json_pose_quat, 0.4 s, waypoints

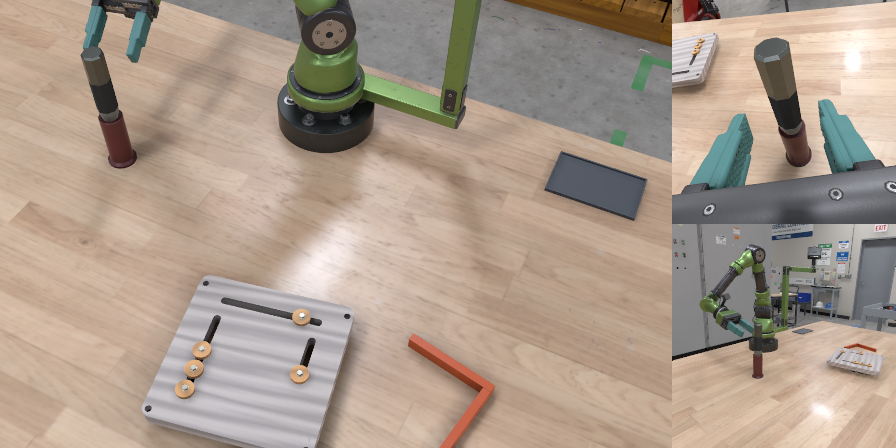R 186 -280 187, 88 22 -43, 25 -97 0, 60. Camera 917 466 957, -57 -28 -77, -44 90 1
{"arm": {"position": [0.186, -0.280, 0.187], "rotation": [0.067, -0.839, -0.104, -0.530], "gripper": 0.060}}

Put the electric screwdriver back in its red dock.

{"done": true}
